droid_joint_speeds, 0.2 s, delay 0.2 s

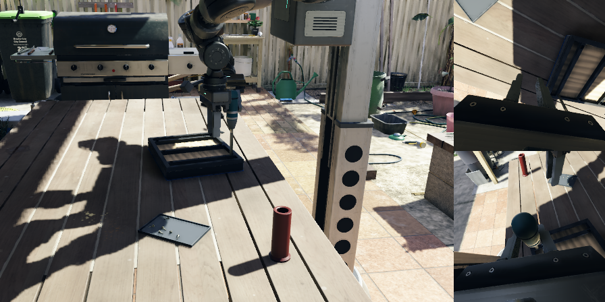R joints 65 17 -108 119 -21 -25 -114, 297 103 202, -9 77 -63, 99 12 0, 36. L joints 85 44 -113 129 -71 -19 7, 368 281 181, 0 0 -100, 25 -97 0, 28. Torso joints 859. Base. Camera 453 1439 543, -10 -93 -34, -99 10 2

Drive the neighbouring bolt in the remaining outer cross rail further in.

[0.00, 0.00, 0.00, 0.00, 0.00, 0.00, 0.00, 1.00, 0.00, 0.00, 0.00, 0.01, 0.00, 0.00, 0.01, 0.74, -0.001, 0.000, 0.000, 0.00]
